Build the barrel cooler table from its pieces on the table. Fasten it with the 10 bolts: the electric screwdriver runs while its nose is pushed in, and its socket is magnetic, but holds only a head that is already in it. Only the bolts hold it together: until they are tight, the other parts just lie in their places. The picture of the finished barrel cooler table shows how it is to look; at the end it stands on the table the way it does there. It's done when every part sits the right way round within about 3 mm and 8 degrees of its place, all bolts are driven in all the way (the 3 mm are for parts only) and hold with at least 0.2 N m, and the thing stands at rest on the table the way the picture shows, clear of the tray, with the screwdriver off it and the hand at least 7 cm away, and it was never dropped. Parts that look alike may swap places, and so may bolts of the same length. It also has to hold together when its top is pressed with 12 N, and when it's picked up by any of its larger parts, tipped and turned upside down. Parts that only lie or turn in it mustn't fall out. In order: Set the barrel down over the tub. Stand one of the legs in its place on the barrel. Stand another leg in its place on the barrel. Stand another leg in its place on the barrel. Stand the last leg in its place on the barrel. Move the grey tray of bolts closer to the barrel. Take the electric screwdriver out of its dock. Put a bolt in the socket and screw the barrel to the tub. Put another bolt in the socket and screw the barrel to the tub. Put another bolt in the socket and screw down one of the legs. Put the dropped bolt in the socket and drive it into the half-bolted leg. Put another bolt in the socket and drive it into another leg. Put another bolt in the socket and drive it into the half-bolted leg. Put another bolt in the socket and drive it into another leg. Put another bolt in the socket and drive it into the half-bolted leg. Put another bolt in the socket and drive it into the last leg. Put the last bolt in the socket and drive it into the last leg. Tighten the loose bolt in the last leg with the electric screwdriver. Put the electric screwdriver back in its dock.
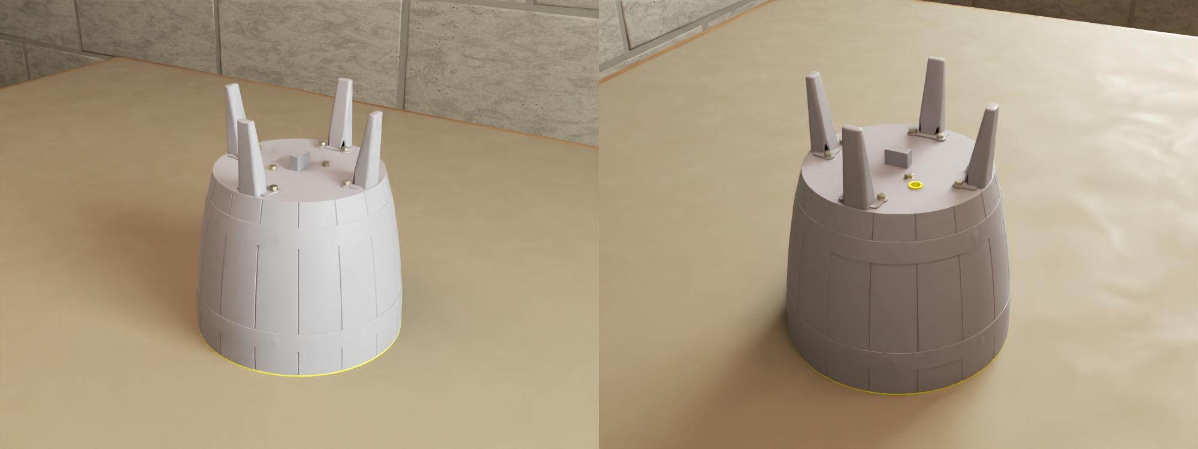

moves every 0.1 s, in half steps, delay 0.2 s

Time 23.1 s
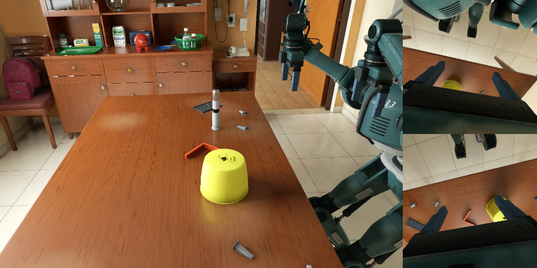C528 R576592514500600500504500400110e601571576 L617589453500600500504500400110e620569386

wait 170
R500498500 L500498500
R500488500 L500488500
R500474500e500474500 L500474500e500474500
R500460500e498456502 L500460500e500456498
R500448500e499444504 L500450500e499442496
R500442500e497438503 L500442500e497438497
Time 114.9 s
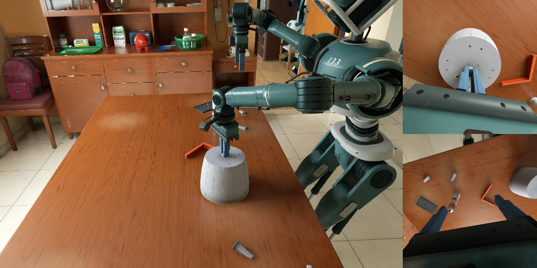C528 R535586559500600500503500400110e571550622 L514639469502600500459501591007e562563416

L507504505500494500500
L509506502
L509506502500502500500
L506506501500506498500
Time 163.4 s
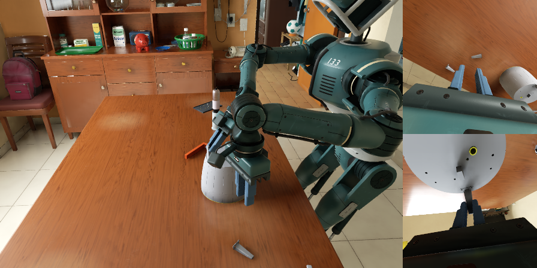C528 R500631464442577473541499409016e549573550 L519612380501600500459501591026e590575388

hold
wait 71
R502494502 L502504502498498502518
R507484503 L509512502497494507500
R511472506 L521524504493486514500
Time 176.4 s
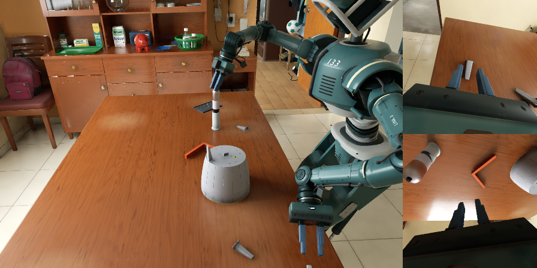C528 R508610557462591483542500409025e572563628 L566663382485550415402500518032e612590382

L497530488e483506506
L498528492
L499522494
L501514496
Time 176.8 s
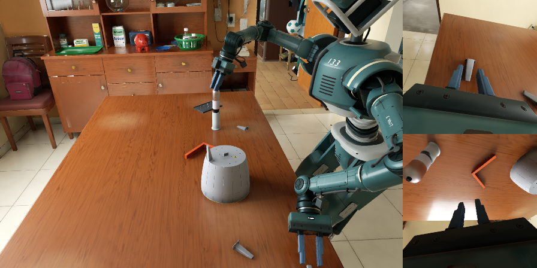C528 R508610557461591483542500409025e572563628 L565669378485550415402500518032e609591382

L500506498
hold
hold
hold
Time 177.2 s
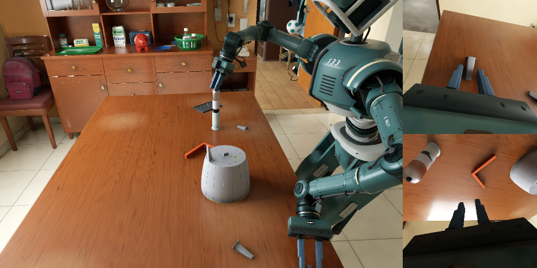C528 R508610557462591483542500409025e572563628 L565672378485550415402500518032e607592383

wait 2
L500502500
L500504500
L500504500
L500504500
L500504500
L500504500
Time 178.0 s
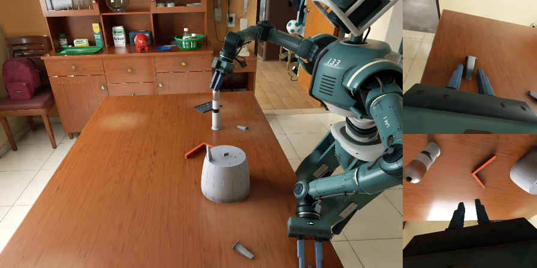C528 R508610557462591483542500409025e572563628 L565672378485550415402500518032e607592383

L500504500
L500500500
hold
hold
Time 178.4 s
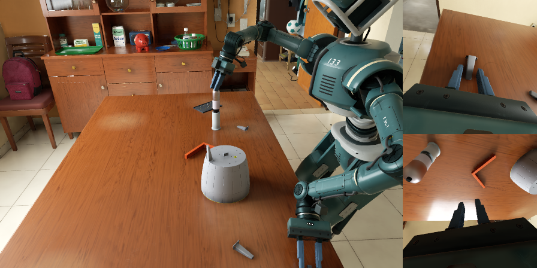C528 R508610557462591483542500409025e572563628 L565673378485550415402500518032e607592383

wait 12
L500500500500500500468
hold
hold
hold
hold
hold
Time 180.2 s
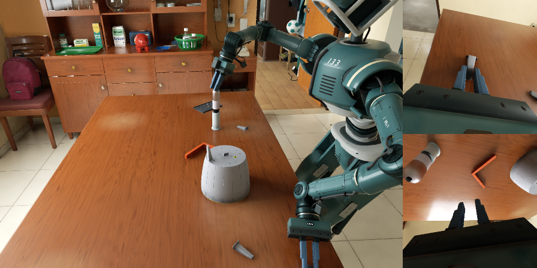C528 R508610557462591483542500409025e572563628 L565673378485550415402500518015e607592383

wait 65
L500492500
L500478502
L498458502502498500500
L495442505504498499500
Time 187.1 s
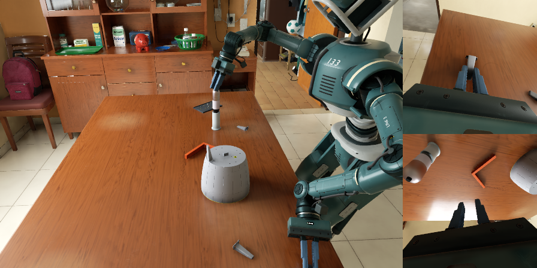C528 R508610557462591483542500409025e572563628 L565672378485550415402500518014e607592383

L485440524520494498500
L474444549538488496500
L466448569550484495500
L461454578556482494500
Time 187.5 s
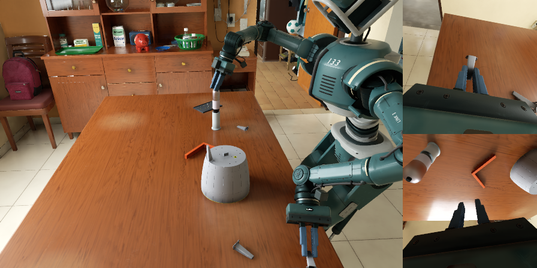C528 R508610557462591483542500409025e572563628 L562660381488559420401499514014e613587381

L458456581559482498500
L455454583559482500500
L455454583560482502500e480480502
L455454583560480502500
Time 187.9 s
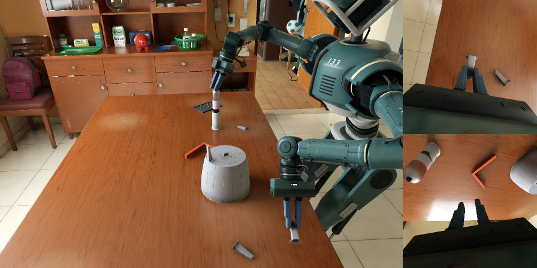C528 R508610557462591483542500409025e572563628 L553649400499589453400499500014e612582381

L455452583558480504500
L453450584559482506500
L451446584559482510500
L449446585560482512500
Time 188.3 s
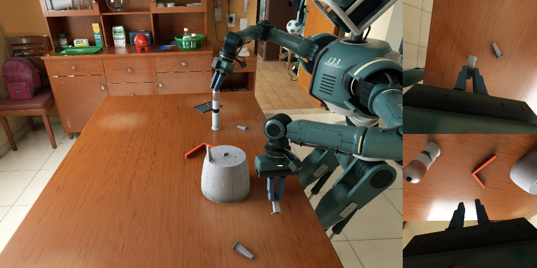C528 R508610557462591483542500409025e572563628 L545640415501599489401500487014e608580382

L449444585558482514500
L451438584558482514500
L450438582557482516500
L446438583557482518500
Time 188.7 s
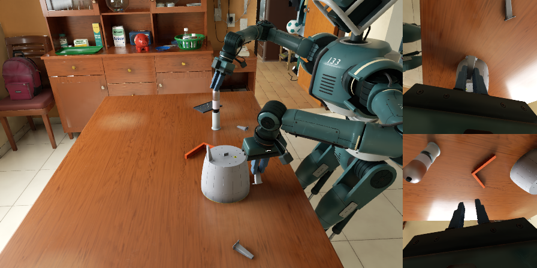C528 R508610557462591483542500409025e572563628 L533626435490593535404500473014e606579382

L451456576551482518500
L459480566545484517500
L475510544529490512500
L491536516513496505500e504504499
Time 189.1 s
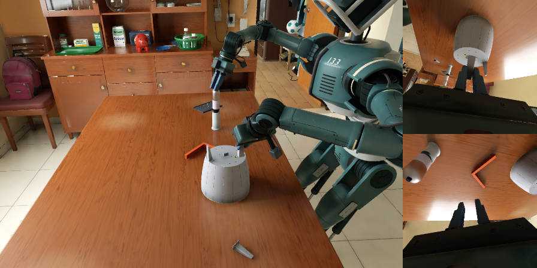C528 R508610557462591483542500409025e572563628 L524617450475575562407500463014e605580383

Re500504500 L500540502
L502530498e504502499
L502518500
hold
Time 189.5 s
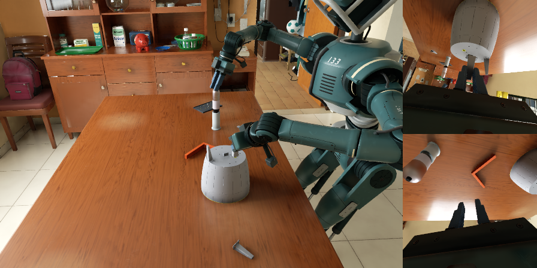C528 R508611557462591483542500409025e572562628 L522622453471567568408501460014e605582383

hold
hold
hold
hold
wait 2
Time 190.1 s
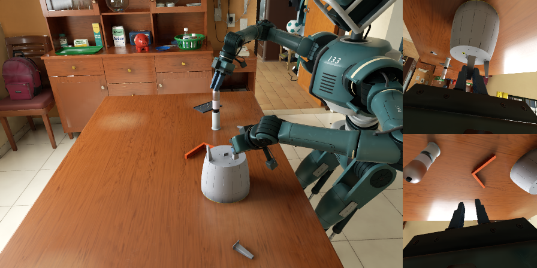C528 R508610557462591483542500409025e572562628 L522624453471568568408501460014e605582383

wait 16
L500504500
L498512502500500502500
L499520504
L499524504
L498524502
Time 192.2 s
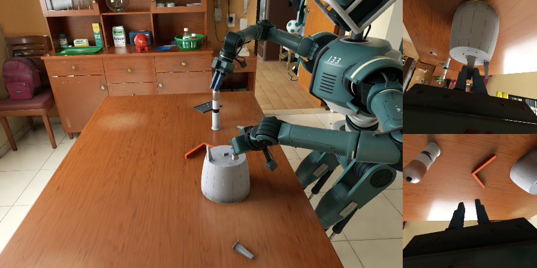C528 R508610557462591483542500409025e572562628 L522625454470567568408500460014e605582383

L498518500500498500500
L500512500
L502508500
L502506500
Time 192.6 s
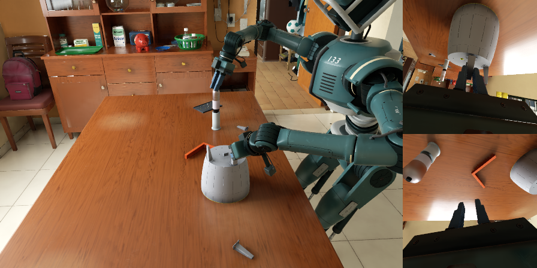C528 R508610557462591483542500409025e572562628 L521630454470567568409500459014e604583383

L500504500
hold
L500504500
hold
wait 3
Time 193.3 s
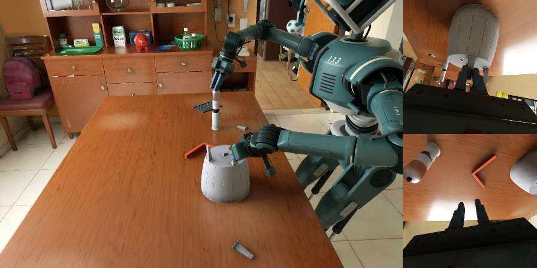C528 R508610557461591483542500409025e572562628 L522630454469567568409500459014e604584383

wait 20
L500504500500500500514
L500504500500500500511
hold
hold
hold
hold
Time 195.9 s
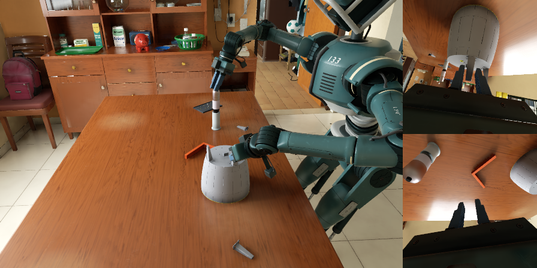C528 R508610557462591483542500409025e572562628 L522631454470567568409500459025e604584383

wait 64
L502494498
L503486493
L505474487
L508466482
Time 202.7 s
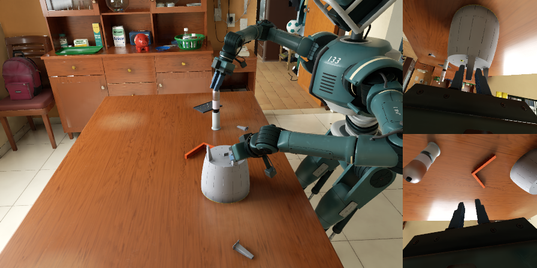C528 R508610557462591483542500409025e572562628 L522630454469567568409500459025e605584383

L508454480
L510440479
L511438477496508499519
L514450468487522497500
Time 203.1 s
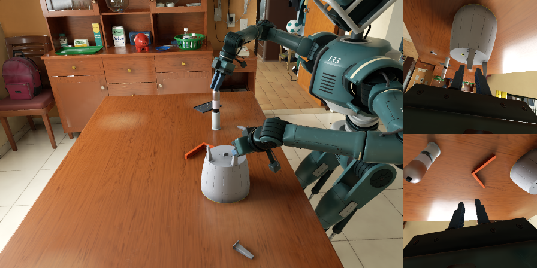C528 R508610557462591483542500409025e572562628 L523622450469567568409500459025e608582382

L512478463478536494500
L512510461472546494500
L512530459468550495500
L513536456469552497500
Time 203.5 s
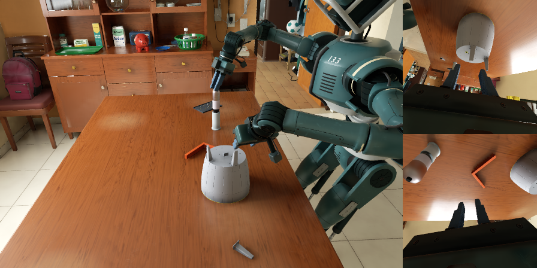C528 R508610557462591483542500409025e572562628 L526614443483575564403498476044e607579382

L513536454467552501500
L511536455468552503500
L509536455467552507500
L508534453467552509500
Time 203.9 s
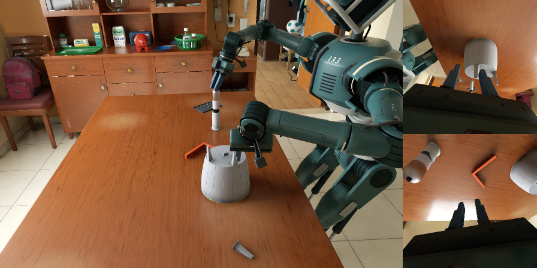C528 R508610557462591483542500409025e572562628 L529621434505588547401498514044e598580385

L508532453470552513500e494492501
L506530454470550515500
L504530454471550518500
L505530456474550522500
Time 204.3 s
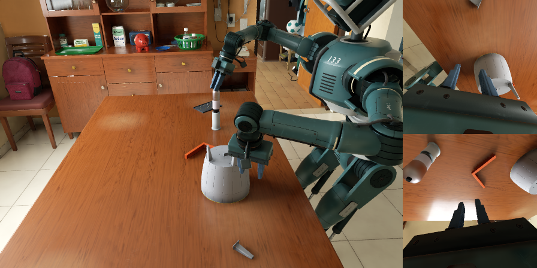C528 R508610557462591483542500409025e572562628 L530628424511597523414498550044e594580386

L503530456476550523500
L501528455477550525500
L499528459480550529500
L498528462482550532500
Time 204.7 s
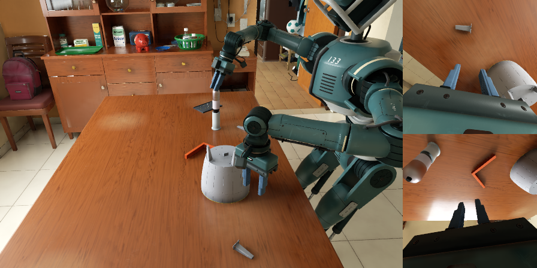C528 R508610557462591482542500409025e572562628 L531635413498600500441499581044e601580384

L496526464485548534500
L494526464487548535500
L495526466491548537500
L497524468495548536500
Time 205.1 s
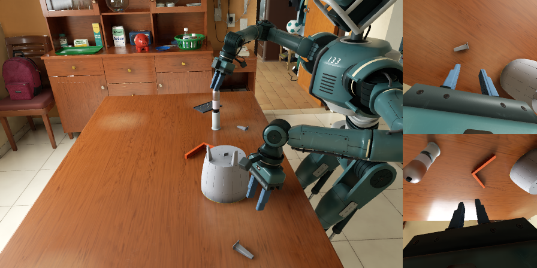C528 R508610557462591482542500409025e572562628 L530640406475597494470499595044e611580381

L498524470498548537500
L498524472502548538500
L499522476505542534500
L497516478504536530500
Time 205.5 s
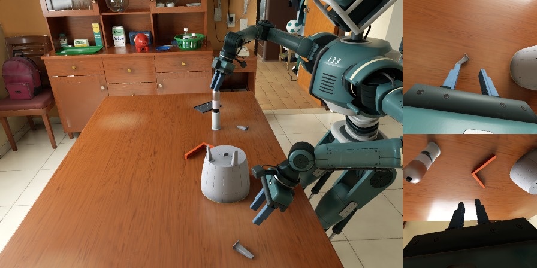C528 R508610557462591482542500409025e572562628 L529646399448585507510498599044e628578379

L498512482505530525500
L501512484507528521500
L501512485506528519500
L499510486506526519500
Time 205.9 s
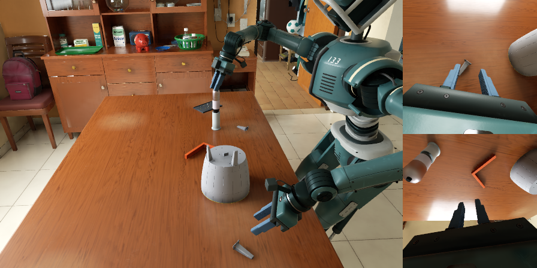C528 R508610557462591482542500409025e572562628 L529649396437575522531498595044e632577380

L499510488508526519500
L499512488510528520500
L501514485513534524500
L501516484514534526500
